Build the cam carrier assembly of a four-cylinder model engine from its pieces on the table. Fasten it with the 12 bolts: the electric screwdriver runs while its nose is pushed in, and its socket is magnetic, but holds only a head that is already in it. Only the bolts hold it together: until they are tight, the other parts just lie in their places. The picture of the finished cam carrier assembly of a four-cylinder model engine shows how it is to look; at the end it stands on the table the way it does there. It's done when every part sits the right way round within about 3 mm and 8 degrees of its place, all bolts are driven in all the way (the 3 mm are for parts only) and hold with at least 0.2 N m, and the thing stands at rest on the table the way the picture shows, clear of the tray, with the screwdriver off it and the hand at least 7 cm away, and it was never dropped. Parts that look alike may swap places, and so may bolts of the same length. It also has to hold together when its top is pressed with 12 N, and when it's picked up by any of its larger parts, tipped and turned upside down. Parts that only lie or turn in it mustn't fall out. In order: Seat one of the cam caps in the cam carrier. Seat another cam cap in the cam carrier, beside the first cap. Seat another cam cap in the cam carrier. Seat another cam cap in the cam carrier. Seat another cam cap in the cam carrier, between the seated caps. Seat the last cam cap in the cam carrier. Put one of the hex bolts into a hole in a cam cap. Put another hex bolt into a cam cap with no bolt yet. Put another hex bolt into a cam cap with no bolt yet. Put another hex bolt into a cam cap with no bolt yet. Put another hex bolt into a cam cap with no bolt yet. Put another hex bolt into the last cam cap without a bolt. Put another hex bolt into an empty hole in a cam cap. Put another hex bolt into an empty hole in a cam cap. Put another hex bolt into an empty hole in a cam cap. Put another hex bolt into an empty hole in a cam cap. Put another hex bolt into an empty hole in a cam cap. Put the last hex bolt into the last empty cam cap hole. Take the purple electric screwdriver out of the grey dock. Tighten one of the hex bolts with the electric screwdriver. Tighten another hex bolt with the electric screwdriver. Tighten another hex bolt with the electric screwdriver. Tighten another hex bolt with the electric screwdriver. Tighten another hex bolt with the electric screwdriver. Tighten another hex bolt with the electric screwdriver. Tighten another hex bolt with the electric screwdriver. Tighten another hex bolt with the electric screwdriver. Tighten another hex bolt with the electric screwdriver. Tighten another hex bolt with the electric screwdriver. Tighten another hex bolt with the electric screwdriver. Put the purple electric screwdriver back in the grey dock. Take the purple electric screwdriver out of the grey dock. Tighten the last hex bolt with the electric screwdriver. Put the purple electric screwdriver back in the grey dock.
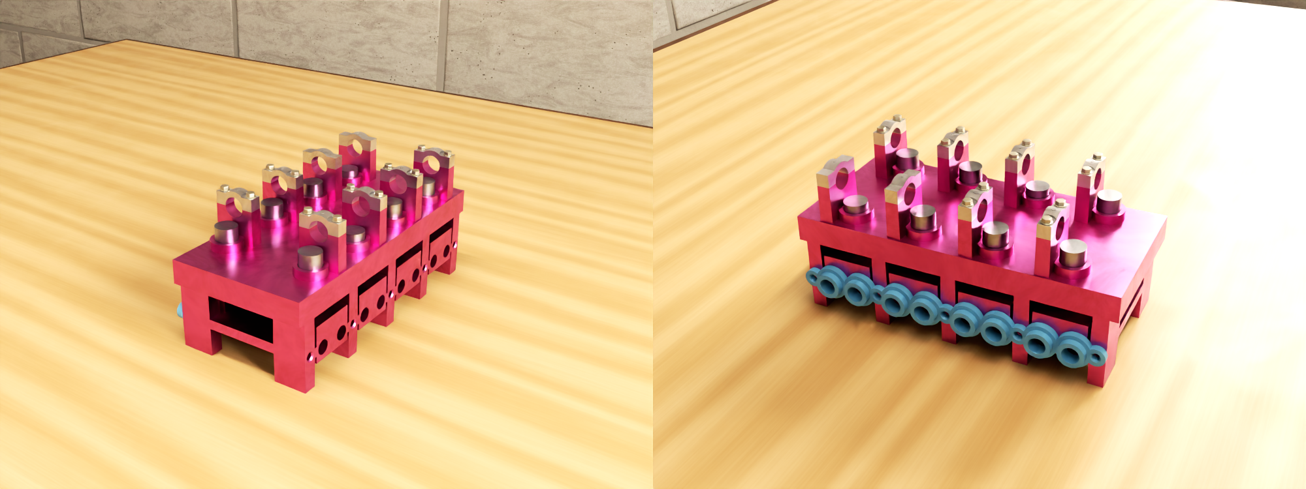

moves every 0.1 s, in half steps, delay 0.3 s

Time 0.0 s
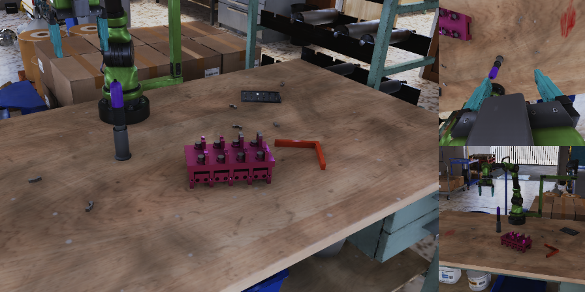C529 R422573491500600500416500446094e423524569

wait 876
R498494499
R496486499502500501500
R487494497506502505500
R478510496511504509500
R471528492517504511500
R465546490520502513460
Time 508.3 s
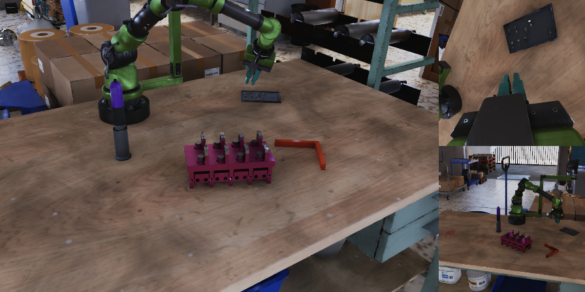C529 R529630599482588545597524492010e473551548

R498542587520498488500
R497540569516500490500
R497536549512500491500
R497532530506500495500
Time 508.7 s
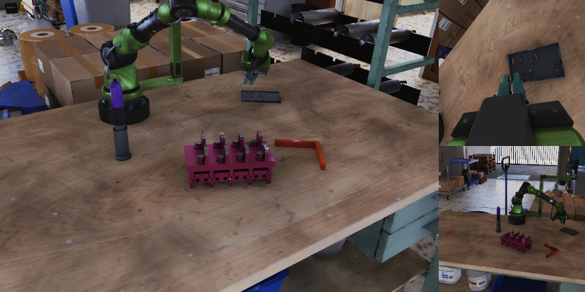C529 R529639621489581558599515498010e479559548

R499528517
R499524507
R500518500
hold
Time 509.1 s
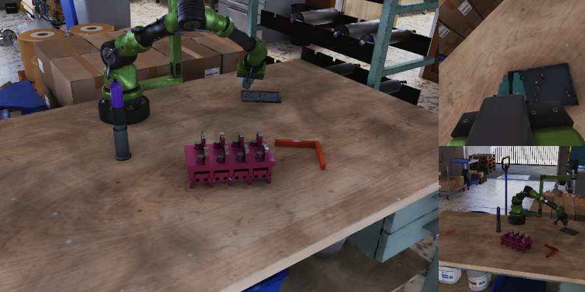C529 R529647631492576564599511499010e483564549

hold
hold
hold
hold
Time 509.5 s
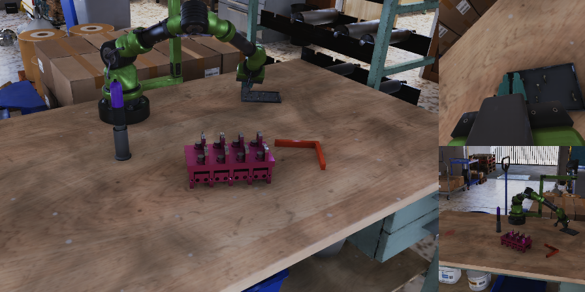C529 R529649631492576564599510499010e484566549

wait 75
R500506500
R500510500
R500510500
R500508500
R500506500
R500504500
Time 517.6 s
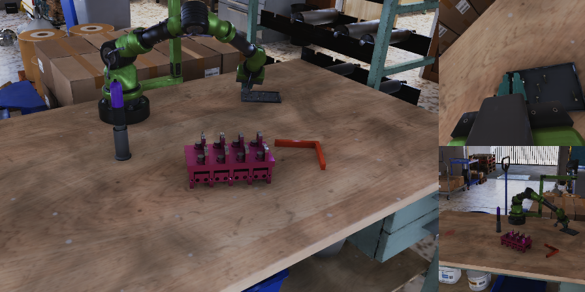C529 R529650631492576564599510499010e485566549

hold
R500502500
hold
R498502499
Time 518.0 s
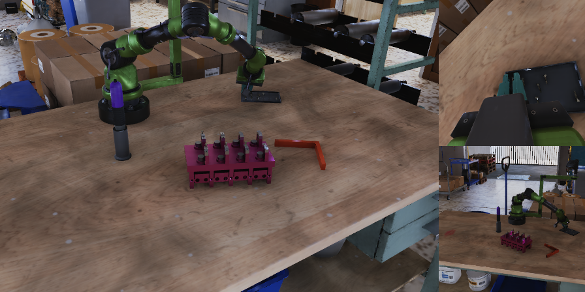C529 R529651631492576564599510499010e485567549

hold
hold
hold
R500500500
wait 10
R500500500500500500490
hold
hold
hold
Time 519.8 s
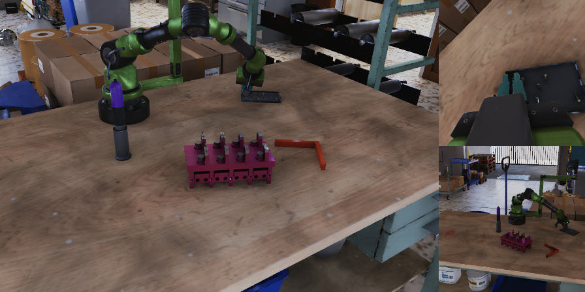C529 R529652630492576564599510499010e485567549

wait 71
R500498500
R500488500
R500476500
R499468494
